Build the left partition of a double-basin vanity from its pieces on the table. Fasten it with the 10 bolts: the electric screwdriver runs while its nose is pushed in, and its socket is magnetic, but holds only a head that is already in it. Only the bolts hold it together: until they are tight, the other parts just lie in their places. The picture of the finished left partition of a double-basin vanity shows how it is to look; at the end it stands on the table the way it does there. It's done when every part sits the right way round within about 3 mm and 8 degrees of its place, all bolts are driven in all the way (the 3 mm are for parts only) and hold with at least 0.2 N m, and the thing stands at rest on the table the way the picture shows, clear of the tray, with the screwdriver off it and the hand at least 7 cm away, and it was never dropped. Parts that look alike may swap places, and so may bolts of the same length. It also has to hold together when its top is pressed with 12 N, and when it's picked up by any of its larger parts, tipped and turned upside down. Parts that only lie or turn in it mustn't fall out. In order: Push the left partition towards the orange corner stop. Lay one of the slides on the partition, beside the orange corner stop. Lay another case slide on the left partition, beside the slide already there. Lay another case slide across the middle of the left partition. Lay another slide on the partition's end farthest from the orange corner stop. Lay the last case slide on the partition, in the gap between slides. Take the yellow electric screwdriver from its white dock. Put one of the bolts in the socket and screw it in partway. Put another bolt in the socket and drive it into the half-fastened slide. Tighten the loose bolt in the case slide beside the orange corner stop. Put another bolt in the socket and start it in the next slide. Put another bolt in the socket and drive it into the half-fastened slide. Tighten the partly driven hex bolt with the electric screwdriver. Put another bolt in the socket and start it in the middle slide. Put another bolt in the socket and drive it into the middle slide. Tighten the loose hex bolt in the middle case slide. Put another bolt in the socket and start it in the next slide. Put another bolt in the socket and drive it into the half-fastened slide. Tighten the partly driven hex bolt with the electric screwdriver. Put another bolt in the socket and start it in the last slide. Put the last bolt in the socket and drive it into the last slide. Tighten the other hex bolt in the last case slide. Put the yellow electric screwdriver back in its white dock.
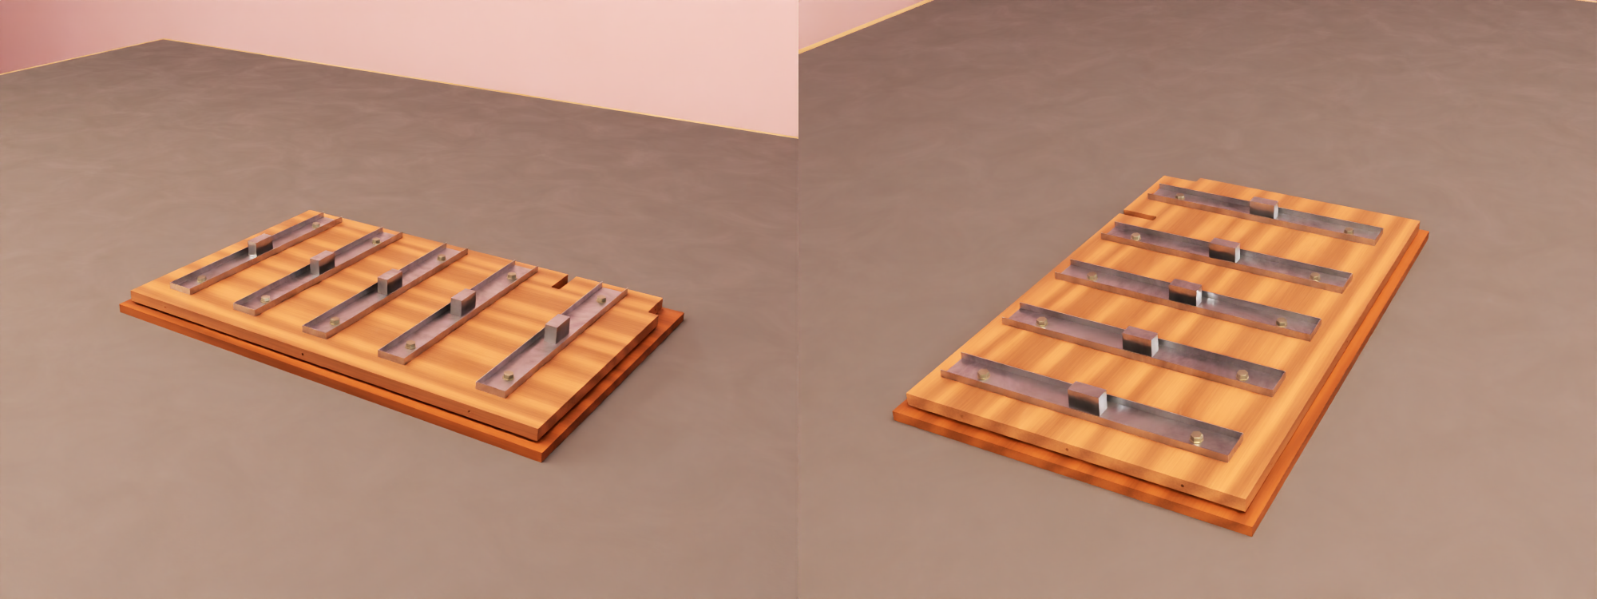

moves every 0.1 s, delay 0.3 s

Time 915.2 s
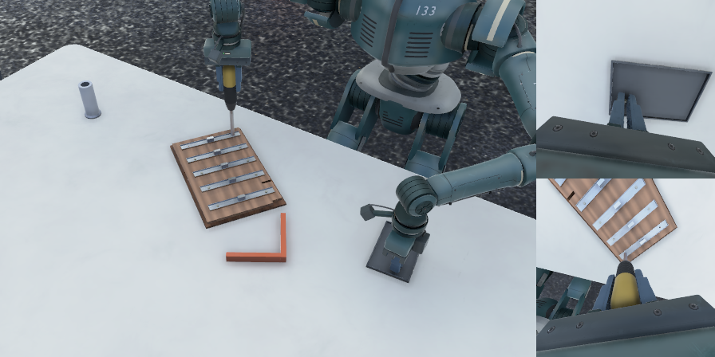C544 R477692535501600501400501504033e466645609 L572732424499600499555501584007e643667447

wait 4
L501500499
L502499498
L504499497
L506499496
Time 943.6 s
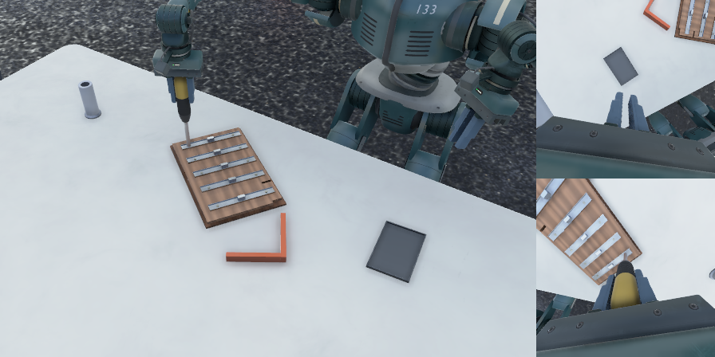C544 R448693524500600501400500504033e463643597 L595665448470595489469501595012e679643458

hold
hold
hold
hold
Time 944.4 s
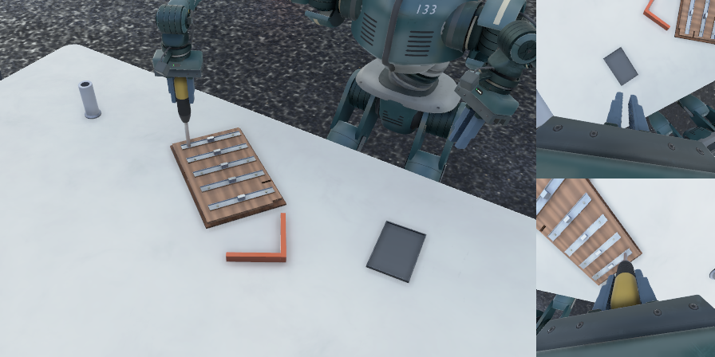C544 R448693524500600501400500504033e463644597 L595665448470595489469501595012e679643458

hold
hold
hold
hold
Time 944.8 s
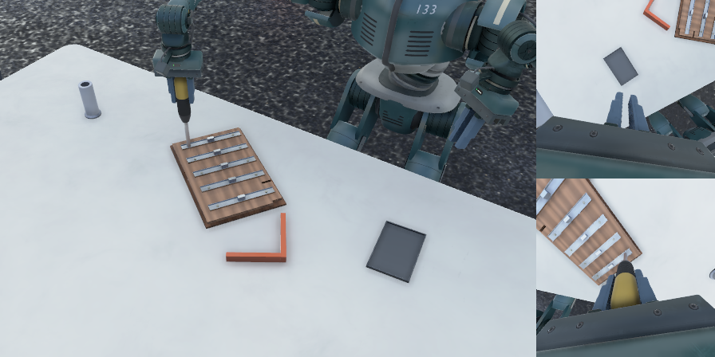C544 R448693524500600501400500504033e463644597 L595665448470595489469501595012e679643458

hold
hold
R500503500
R500501500
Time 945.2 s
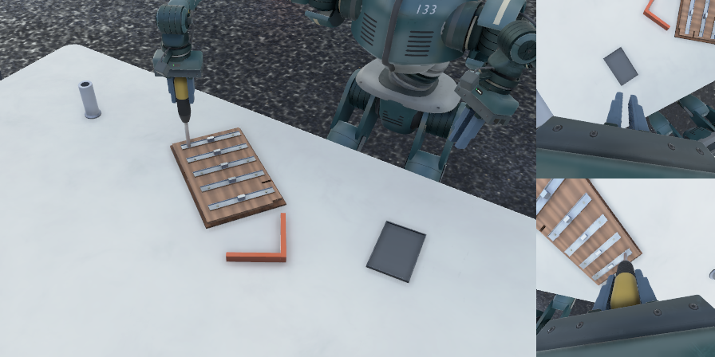C544 R448693524500600501400500504033e463644597 L595665448470595489469501595012e679643458

R500499500
R500498500500499499500
R500498500500498499500
R500498500500497499500
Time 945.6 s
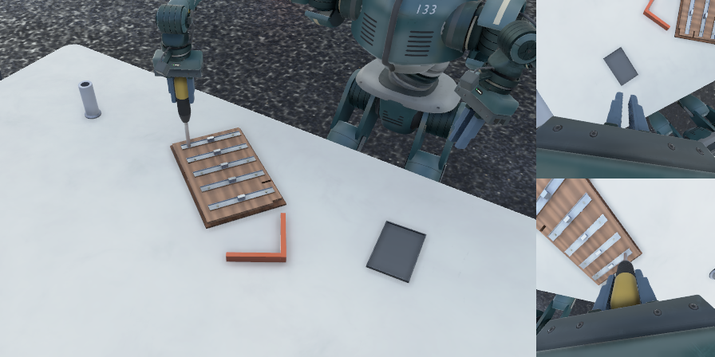C544 R448693524500600501400500504033e463643597 L595665448470595489469501595012e679643458

R500497500500497500500
R501497500500497500500
R501496500
R500495500
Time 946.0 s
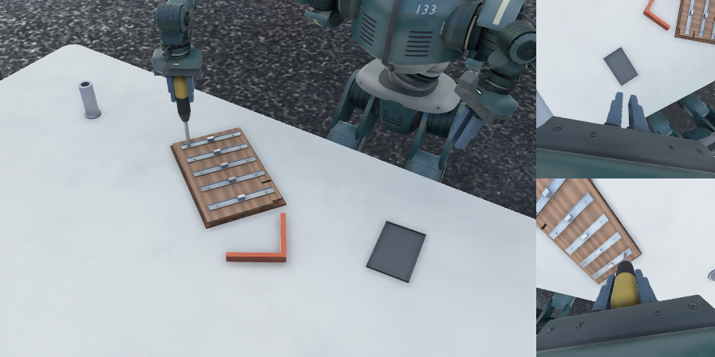C544 R448692524501600501400501502033e463643597 L595665448471595489469501595012e679643458

R500495500
R500497500
L500501500
hold
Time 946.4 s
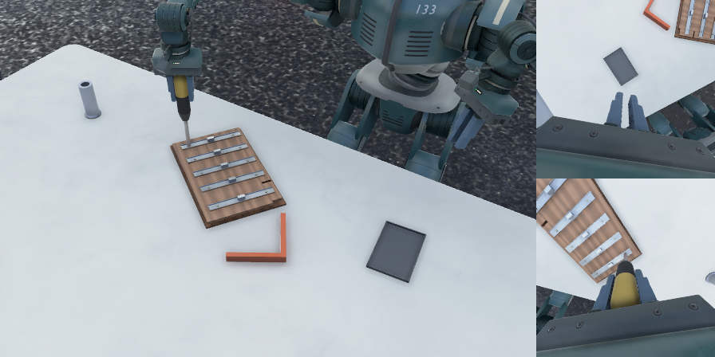C544 R448691524501600501400501499033e463643597 L595665448471595489469501595012e679643458

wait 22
R501498500
R501495501
R504491502
R514490505
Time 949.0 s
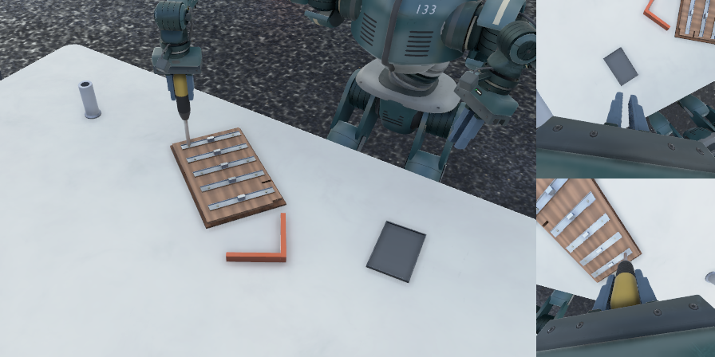C544 R448691524501600501400501499033e463643597 L595665448471595489469501595012e679643458

R524492509500501500500
R533495514500502500500
R539497517500502500500
R541498517500502499500
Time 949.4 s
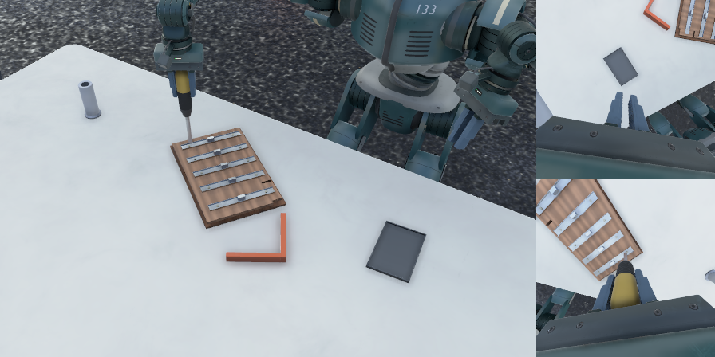C544 R451688525501600501400501499033e463643598 L595665448471595489469501595012e679643458

R540499515501502499500
R535501513501502499500
R528504511500502500500
R516506507
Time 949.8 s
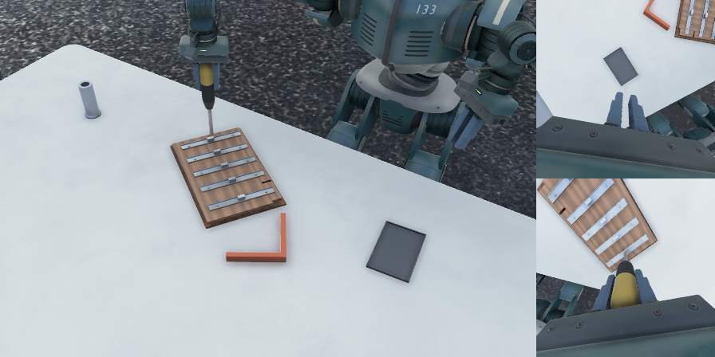C544 R466687531500600500400500502033e465643605 L595665448471595489469501595012e679643458

R507507503
R502506500
R500504500
R499503500
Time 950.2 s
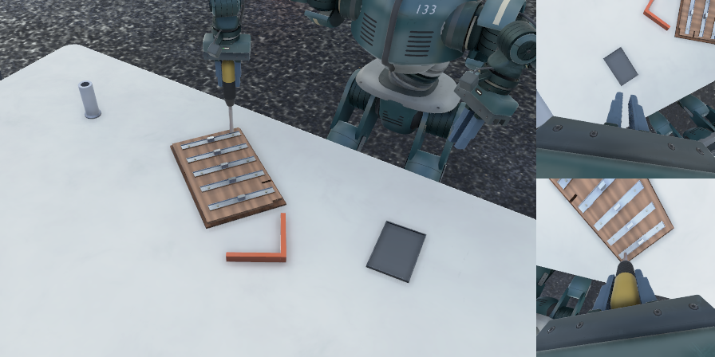C544 R477689536500600501400500504033e466644609 L595665448471595489469501595012e679643458

R499502500
R500502500
R501502500
R501504501
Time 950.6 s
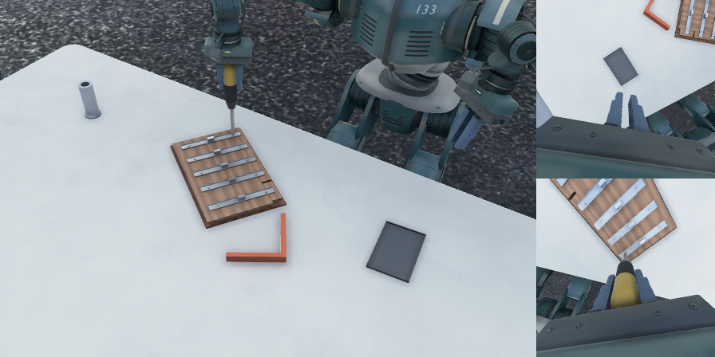C544 R478691536500600501400500504033e466644609 L595665448471595489469501595012e679643458

R500506501
R500506501
R500506500
R500506500
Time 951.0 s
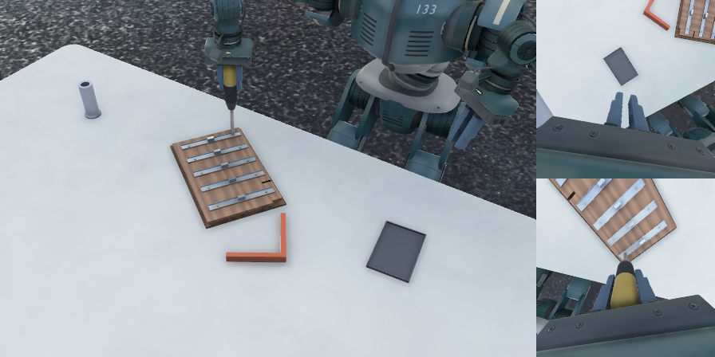C544 R478692536500600501400500504033e466644609 L595665448471595489469501595012e679643458

R499505500
R499505500
hold
R500505500
